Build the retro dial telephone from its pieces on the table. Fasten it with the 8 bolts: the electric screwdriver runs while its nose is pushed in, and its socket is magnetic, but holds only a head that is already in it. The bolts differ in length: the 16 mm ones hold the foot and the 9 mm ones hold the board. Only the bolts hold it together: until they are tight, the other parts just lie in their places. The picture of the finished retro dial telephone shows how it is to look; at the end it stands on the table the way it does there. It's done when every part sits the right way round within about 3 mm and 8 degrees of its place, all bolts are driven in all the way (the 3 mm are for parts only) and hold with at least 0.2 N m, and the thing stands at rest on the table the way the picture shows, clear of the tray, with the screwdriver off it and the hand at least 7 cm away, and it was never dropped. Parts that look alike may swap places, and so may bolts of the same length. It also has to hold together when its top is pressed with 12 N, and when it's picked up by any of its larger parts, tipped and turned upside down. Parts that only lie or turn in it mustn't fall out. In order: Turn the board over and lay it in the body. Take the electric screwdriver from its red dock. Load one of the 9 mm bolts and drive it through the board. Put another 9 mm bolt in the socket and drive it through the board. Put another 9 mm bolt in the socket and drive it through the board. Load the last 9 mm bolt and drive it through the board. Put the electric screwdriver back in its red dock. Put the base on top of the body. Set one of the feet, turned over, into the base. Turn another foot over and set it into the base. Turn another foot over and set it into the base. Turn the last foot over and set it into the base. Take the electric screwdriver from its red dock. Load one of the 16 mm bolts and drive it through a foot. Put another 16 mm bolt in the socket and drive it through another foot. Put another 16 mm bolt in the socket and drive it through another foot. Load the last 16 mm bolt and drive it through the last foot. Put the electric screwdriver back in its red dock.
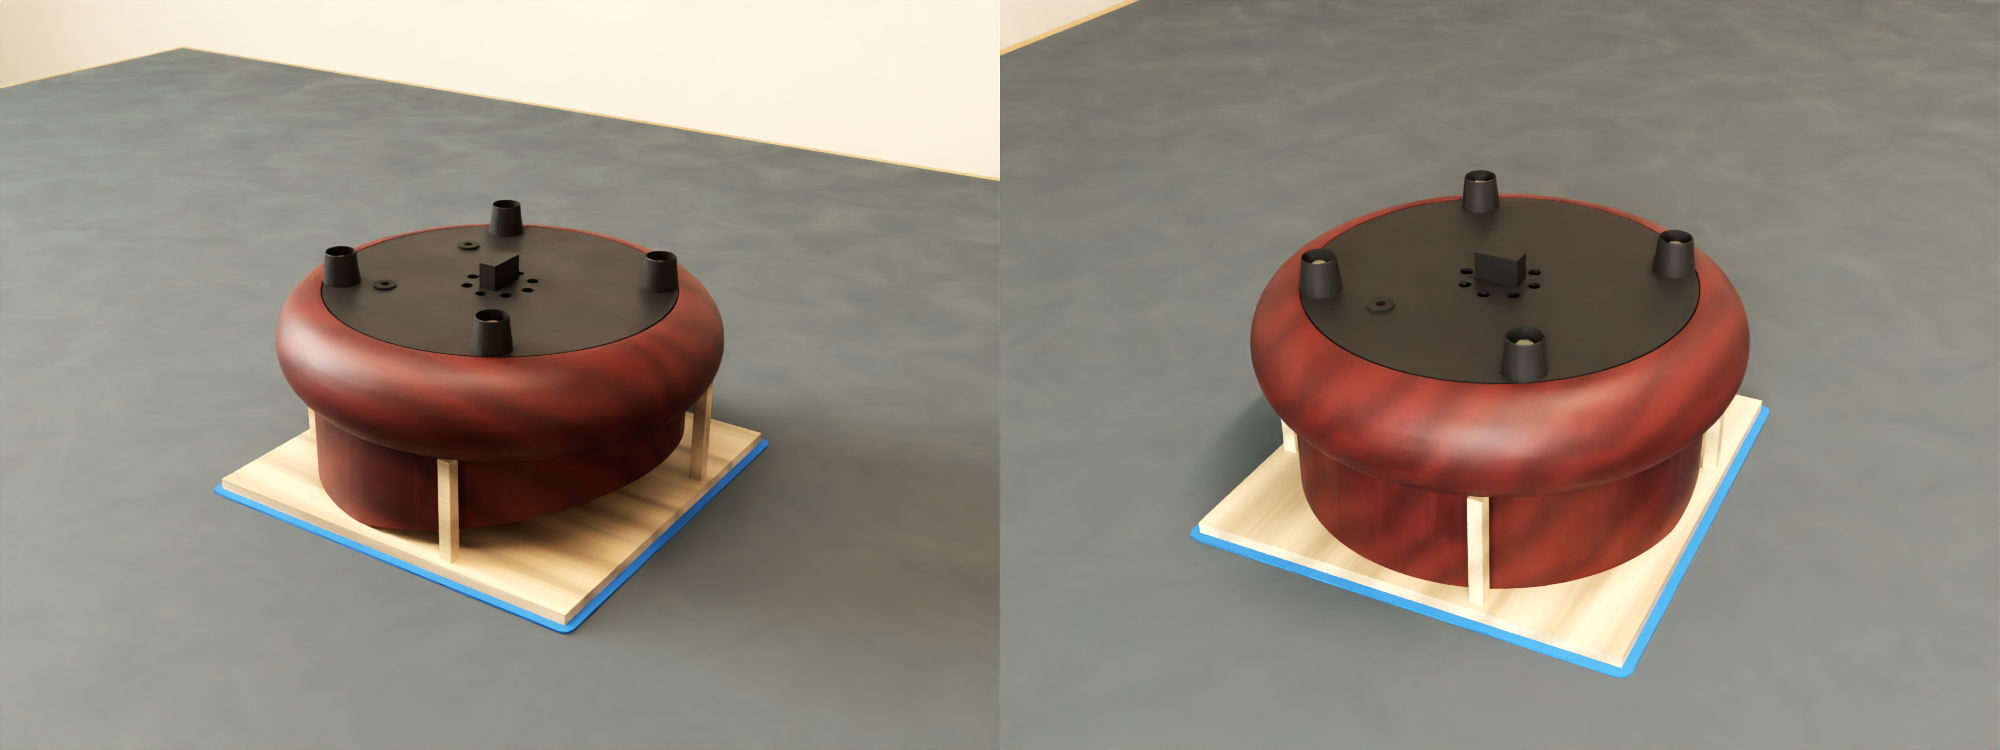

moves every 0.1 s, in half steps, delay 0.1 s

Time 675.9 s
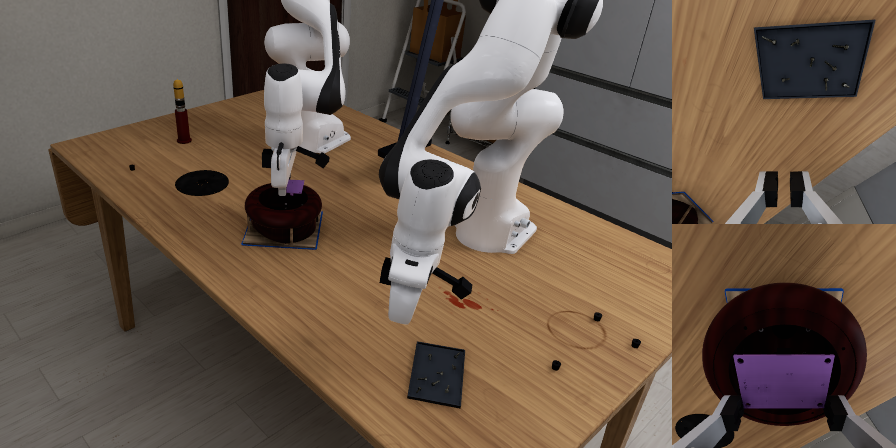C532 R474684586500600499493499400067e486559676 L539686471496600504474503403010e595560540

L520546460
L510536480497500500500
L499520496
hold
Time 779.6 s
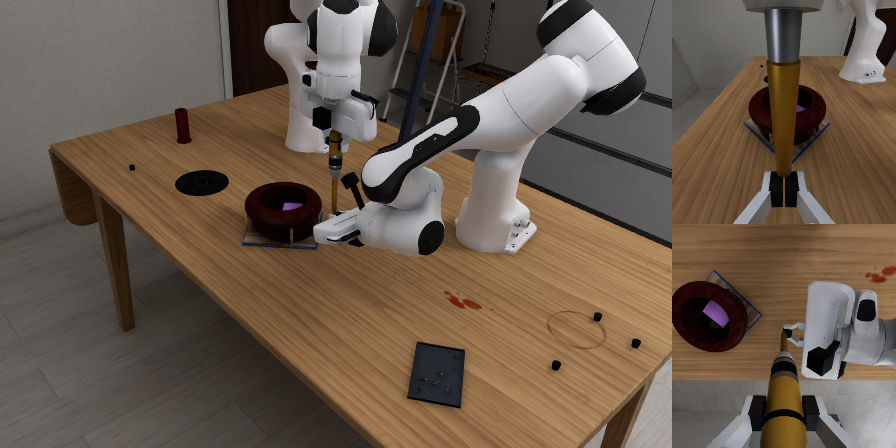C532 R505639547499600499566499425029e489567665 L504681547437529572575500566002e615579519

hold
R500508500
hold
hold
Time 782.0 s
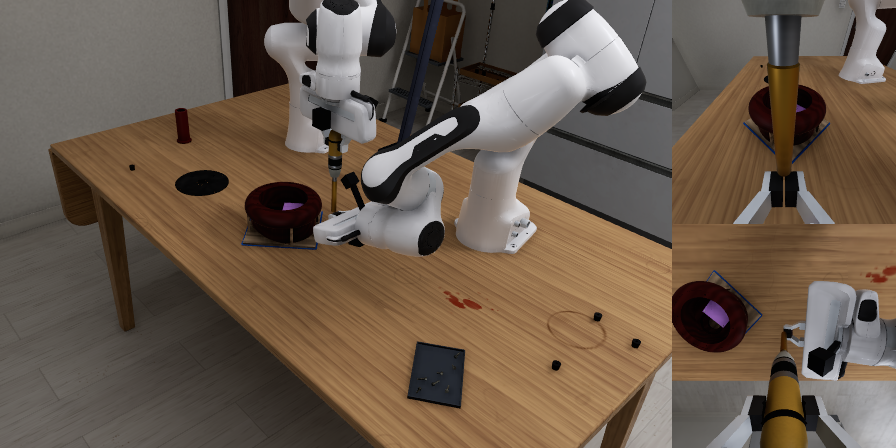C532 R504639547499600499566500425029e488567665 L504681547437529572575500566002e615579519

hold
hold
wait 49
L500498500500500500516
hold
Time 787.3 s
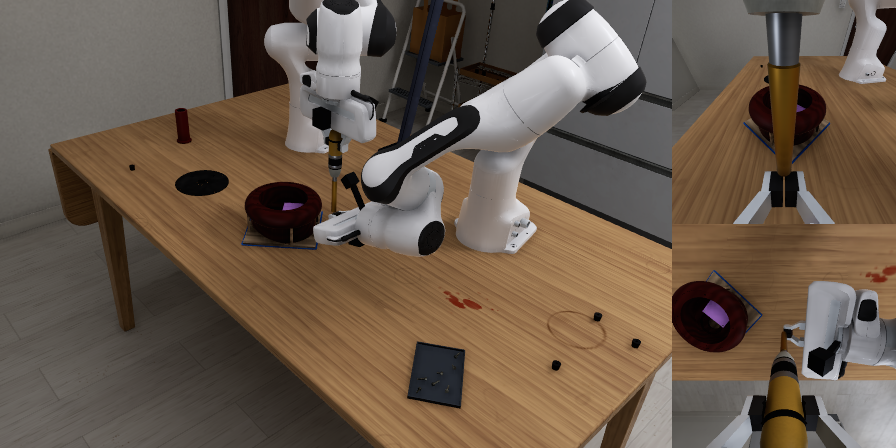C532 R504639547499600499566500425029e488567665 L504681547437529572575500566002e615579519

hold
hold
hold
hold
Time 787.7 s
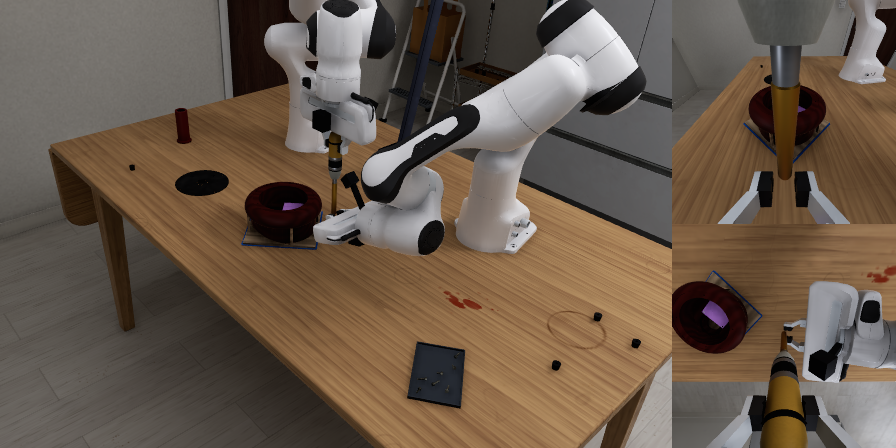C532 R504640548499600499566500425029e488567665 L504681547437529572575500566018e615579519

hold
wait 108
R495498504 L503500498
R480498520 L510494487
R460494537 L519490476
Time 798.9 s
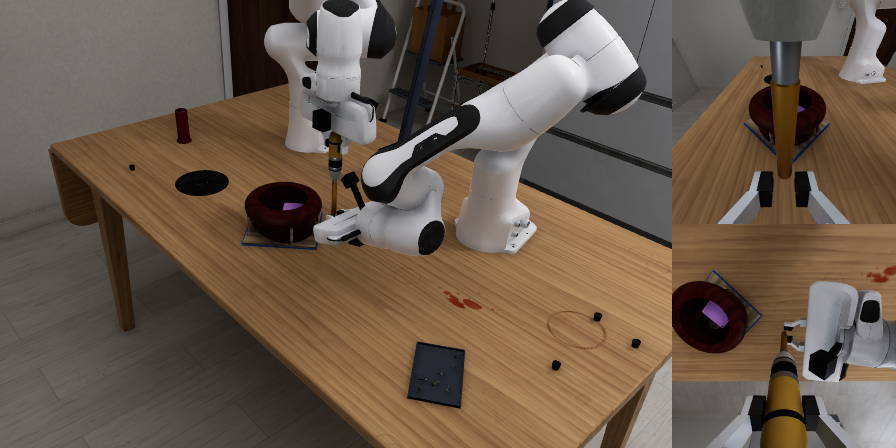C532 R504640548499600499566500425029e488567665 L505681547437529572575500566018e615579519

R440490557 L524488469
R428488567 L528490467497500502500
R422490573 L530494460485504506500
R424496572 L530496453470512513500
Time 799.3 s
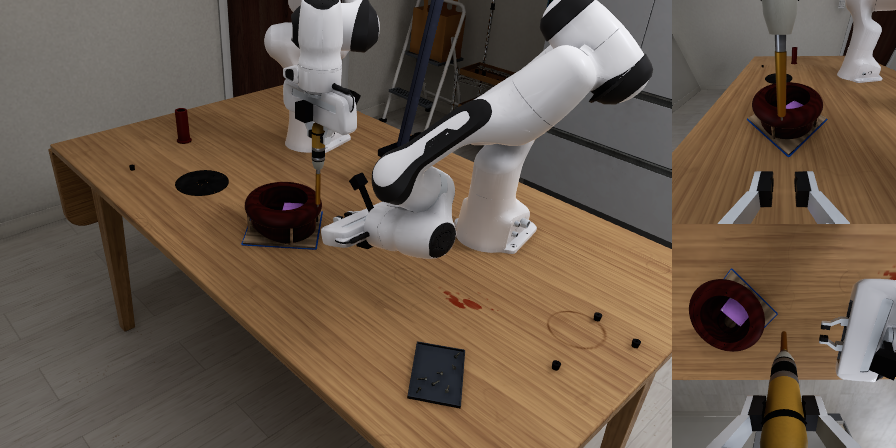C532 R493639558499600498566499425029e485560676 L509679541437529572575501566018e618575523

R426508571 L531500444450520520500
R432520566 L533502438435528526491e511474534
R447532552 L534504435430534527500
R466538538 L532506433429538526500
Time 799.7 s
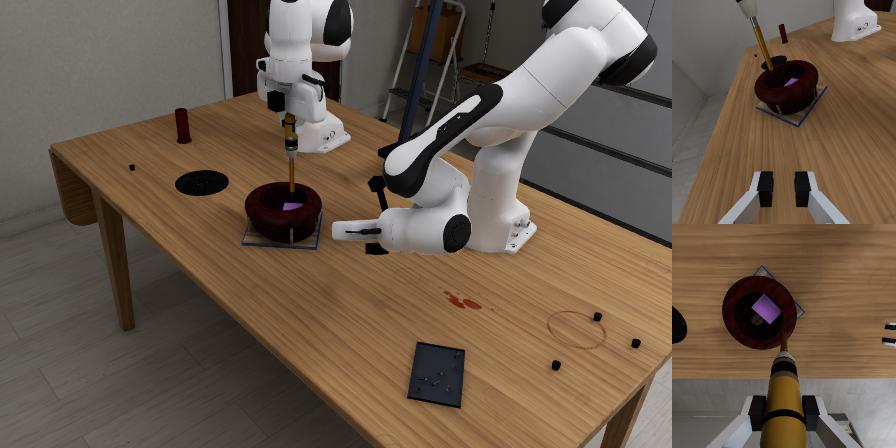C532 R478641573499600498566499425029e482554688 L516678530441544568581532550018e620570529

R483538520 L532506433432542523500
R492530509 L531506432434546522500
R498526501 L530508430434548519500
R500526500 L530510430438552517500
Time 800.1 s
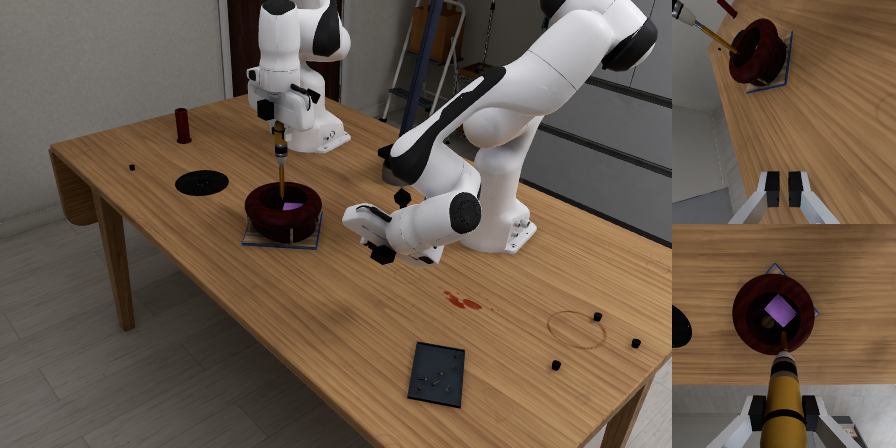C532 R473648579499600499566499425029e481553690 L523680515450565557579561500007e620566535

R500528500 L531512432441556514500
R500528500 L531514432443558510500
R499526498 L530514433445562506500
R500522500 L528514431446564505500
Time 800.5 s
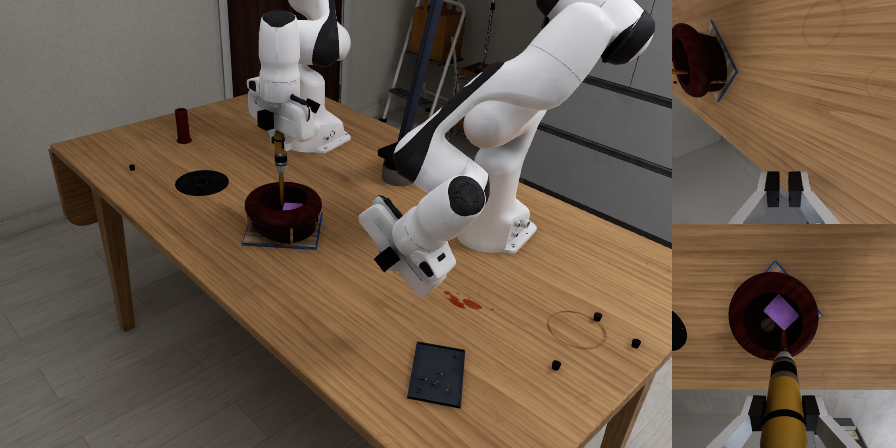C532 R473654579499600499566500425029e481554688 L529682501462582542559557443007e619564537

R500514500 L528516431451566502500
L528520431453568498500
R500498500 L527522432455570494500e484508482
L527524432458572491500
